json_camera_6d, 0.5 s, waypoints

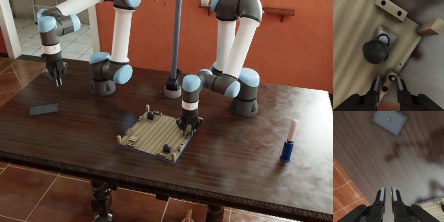R -512 -144 1632, -1 83 56, 70 -39 60, 11. L 108 100 1700, -1 82 57, 100 -4 7, 27. Camera 1075, 1 -83 -56
{"right": {"position": [-0.512, -0.144, 1.632], "rotation": [-0.715, -0.395, 0.577, 0.699, -0.394, 0.596], "gripper": 0.011}, "left": {"position": [0.108, 0.100, 1.700], "rotation": [-0.082, -0.567, 0.819, 0.997, -0.039, 0.073], "gripper": 0.027}}

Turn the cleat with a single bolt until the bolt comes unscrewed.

{"right": {"position": [-0.512, -0.144, 1.631], "rotation": [-0.715, -0.395, 0.577, 0.699, -0.394, 0.597], "gripper": 0.011}, "left": {"position": [0.112, 0.101, 1.698], "rotation": [-0.283, -0.540, 0.792, 0.959, -0.159, 0.234], "gripper": 0.017}}
